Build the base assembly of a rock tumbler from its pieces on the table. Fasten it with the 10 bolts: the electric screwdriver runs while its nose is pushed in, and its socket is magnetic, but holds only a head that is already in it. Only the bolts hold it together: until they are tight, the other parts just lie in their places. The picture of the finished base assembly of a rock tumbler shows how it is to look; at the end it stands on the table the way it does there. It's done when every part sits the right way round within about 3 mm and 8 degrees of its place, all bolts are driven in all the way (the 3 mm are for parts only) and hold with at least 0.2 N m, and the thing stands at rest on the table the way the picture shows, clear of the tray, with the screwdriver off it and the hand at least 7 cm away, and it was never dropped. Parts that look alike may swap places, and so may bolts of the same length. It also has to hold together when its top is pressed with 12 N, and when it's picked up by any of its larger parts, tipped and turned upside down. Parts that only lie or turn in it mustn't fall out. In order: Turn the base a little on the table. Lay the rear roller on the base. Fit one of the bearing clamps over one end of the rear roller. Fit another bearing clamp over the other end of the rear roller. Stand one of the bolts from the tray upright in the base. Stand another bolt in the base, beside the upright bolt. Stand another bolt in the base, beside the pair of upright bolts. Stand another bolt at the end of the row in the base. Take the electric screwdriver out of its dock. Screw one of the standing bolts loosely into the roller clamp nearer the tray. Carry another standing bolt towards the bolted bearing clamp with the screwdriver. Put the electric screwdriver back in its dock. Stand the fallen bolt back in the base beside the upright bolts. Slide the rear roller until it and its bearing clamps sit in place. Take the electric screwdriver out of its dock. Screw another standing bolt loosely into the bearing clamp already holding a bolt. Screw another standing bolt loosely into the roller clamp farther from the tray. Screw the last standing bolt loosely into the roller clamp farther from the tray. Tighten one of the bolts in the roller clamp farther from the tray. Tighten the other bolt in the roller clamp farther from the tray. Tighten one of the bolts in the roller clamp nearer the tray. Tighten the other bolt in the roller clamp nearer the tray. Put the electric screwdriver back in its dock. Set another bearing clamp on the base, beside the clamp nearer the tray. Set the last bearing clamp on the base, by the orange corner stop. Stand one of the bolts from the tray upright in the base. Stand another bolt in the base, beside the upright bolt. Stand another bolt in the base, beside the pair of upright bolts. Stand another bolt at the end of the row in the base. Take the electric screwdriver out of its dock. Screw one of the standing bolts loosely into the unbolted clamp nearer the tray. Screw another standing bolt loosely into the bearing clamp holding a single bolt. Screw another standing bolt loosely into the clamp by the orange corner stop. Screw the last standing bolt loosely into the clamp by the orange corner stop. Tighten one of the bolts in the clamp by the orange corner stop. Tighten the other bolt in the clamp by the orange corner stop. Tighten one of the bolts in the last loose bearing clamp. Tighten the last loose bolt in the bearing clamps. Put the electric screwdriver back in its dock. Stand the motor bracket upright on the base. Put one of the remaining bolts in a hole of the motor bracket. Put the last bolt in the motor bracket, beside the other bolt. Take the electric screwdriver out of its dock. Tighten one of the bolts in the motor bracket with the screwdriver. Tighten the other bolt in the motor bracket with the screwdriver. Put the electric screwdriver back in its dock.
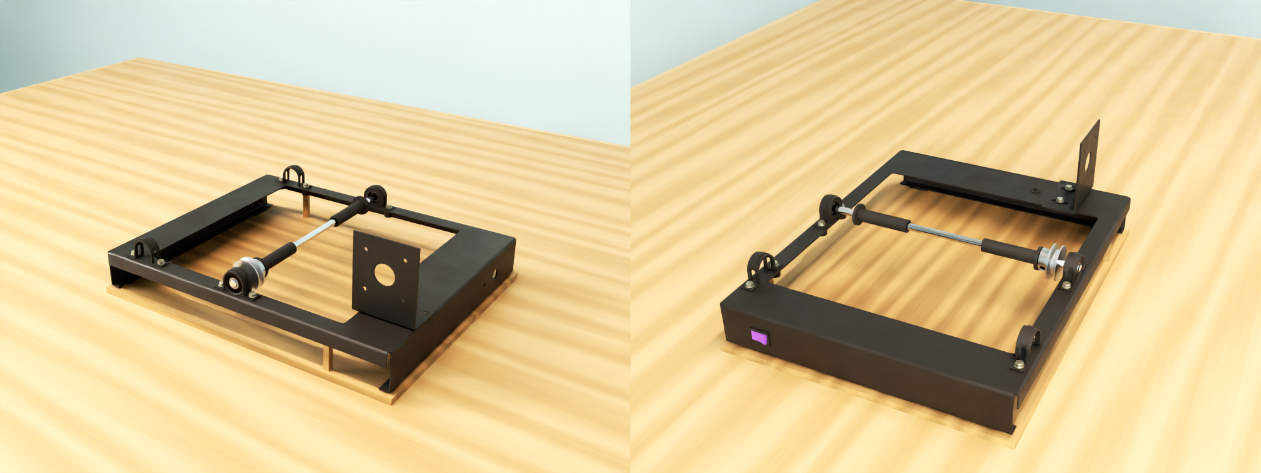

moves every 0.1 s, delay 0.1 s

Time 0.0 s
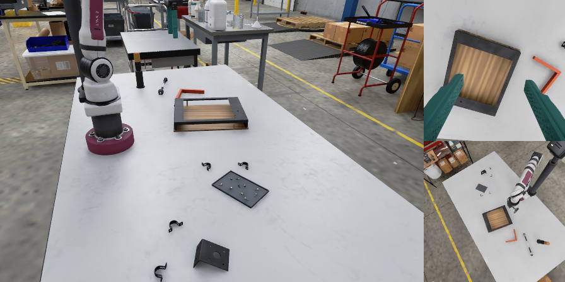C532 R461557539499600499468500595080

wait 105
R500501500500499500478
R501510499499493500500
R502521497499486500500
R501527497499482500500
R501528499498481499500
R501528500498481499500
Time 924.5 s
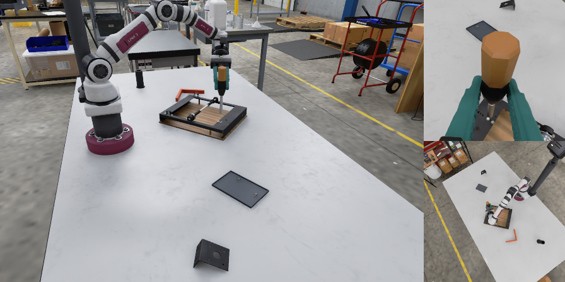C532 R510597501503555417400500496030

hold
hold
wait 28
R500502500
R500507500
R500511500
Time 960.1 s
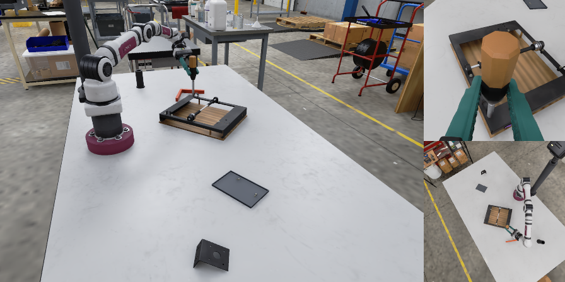C532 R479605569544555429415500447030

R500500498
hold
R499500500
R499500501
hold
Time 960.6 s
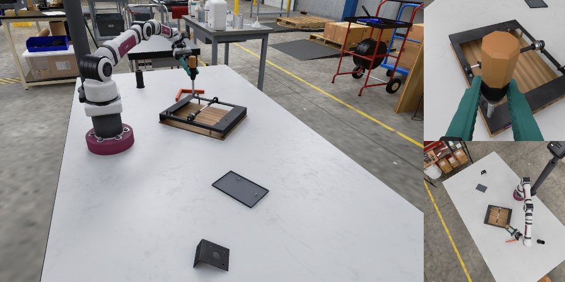C532 R479605569545555430415500447030

hold
hold
hold
hold
hold
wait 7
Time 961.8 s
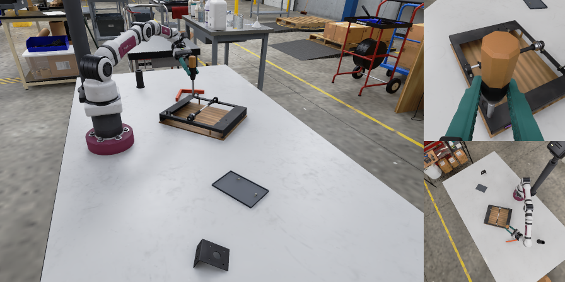C532 R479605569545555429415500447030

hold
hold
hold
hold
hold
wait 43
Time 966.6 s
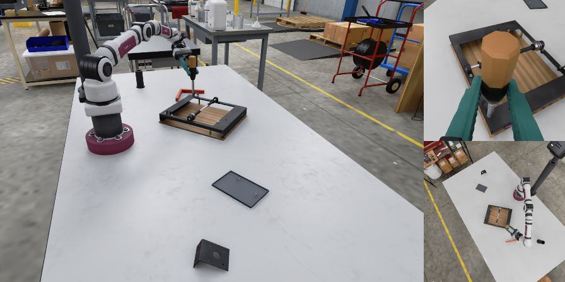C532 R479605569545555429415500447030

hold
hold
hold
hold
hold
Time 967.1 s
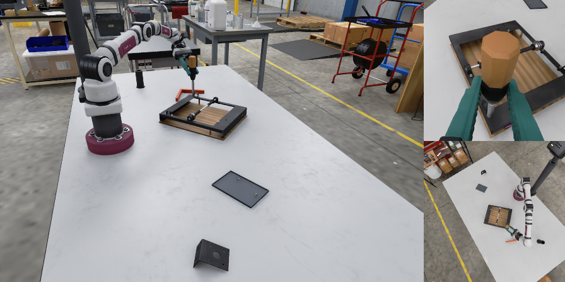C532 R479605569545555429415500447030

hold
hold
hold
hold
hold
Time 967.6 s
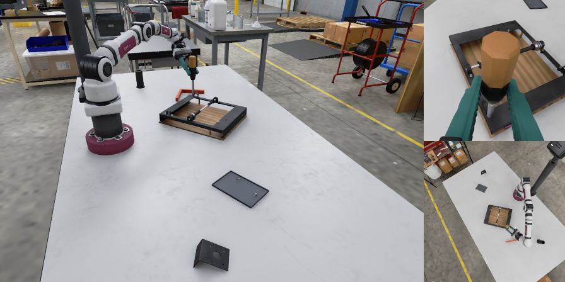C532 R479605569545555429415500447030

hold
hold
hold
hold
hold
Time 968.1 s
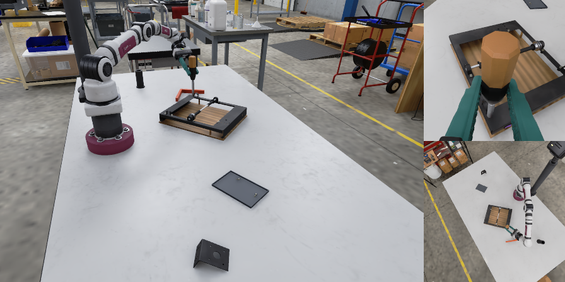C532 R479605569545555429415500447030

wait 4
R500501500
R500502500
R500504500
R500504500
R500504500
hold
R500503500
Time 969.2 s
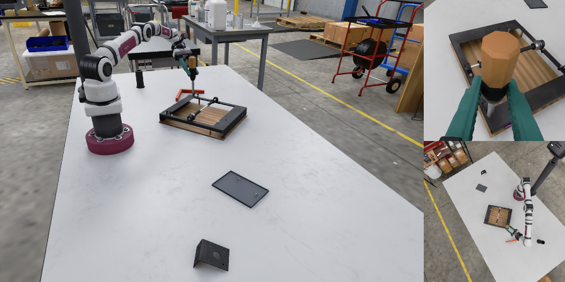C532 R479606569545555429415500447030

R500503500
hold
hold
hold
hold
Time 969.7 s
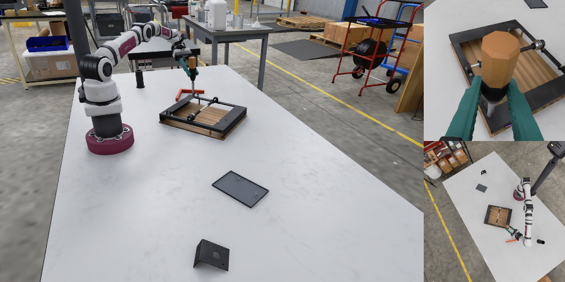C532 R479606569545555429415501447030

hold
hold
R500493500
R500481500
R500481500
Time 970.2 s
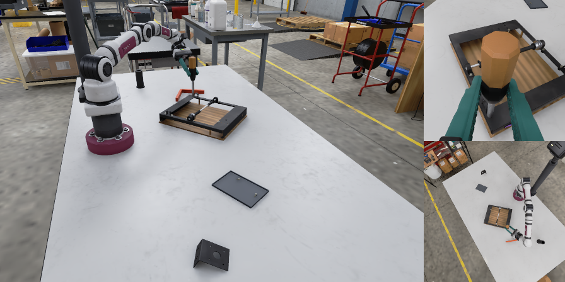C532 R479605569545555429415500447030

R500490500
hold
hold
hold
hold
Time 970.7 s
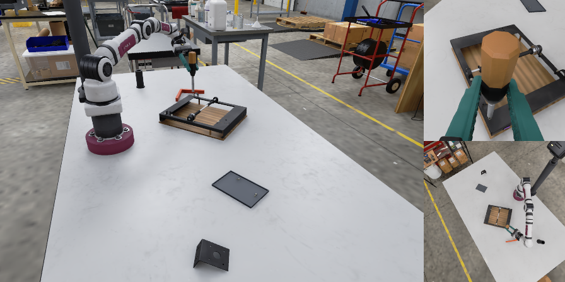C532 R479600569545555429415500447030

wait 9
R500495500
R500485500
R500481500
R500488499
R500496499
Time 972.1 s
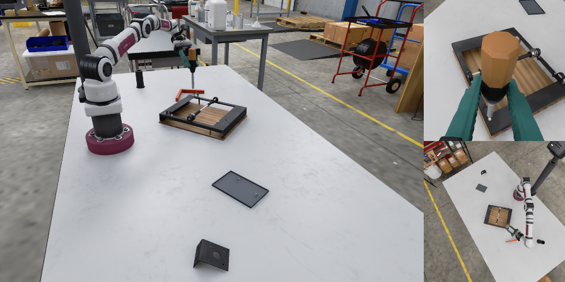C532 R479595569545555430415500447030

hold
hold
hold
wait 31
R504497491499503501500
R511493477497506501500
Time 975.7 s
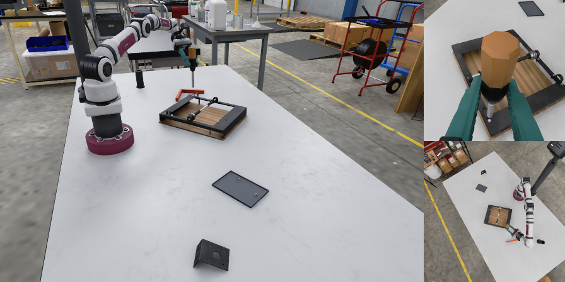C532 R479594569544555429415500447030

R515492465496509501500
R516494457496511502500
R516495453497514502500
R516496452498515501500
R517498451498515500500
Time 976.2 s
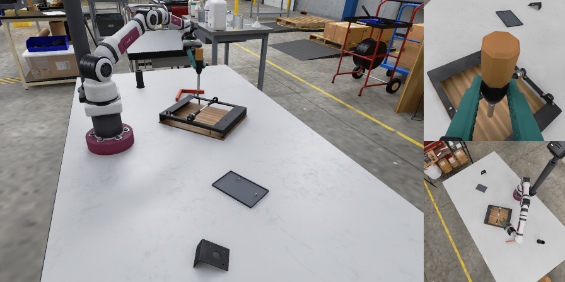C532 R488591548528552419407495465030

R518500450499516500500
R519502450500517500500
R520502451500517499500
R520504453501517498500
R519506455502516498500
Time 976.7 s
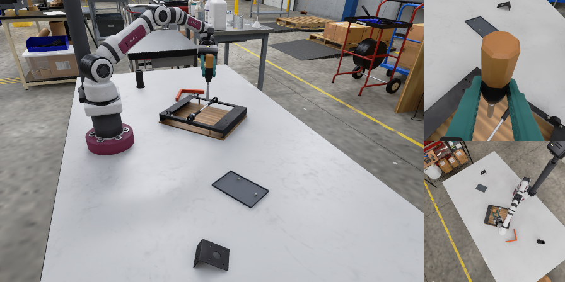C532 R497592525506552415401495491030

R517508460501515498500
R515509465501513497500
R512508472501511497500
R510506478501509498500
R507504487501505499500
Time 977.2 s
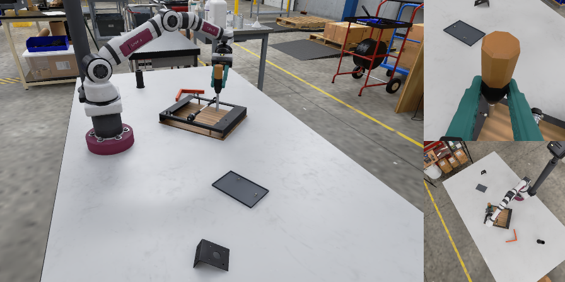C532 R506596504484555418402500519030

R503501495
R500500499
hold
hold
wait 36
R500503500
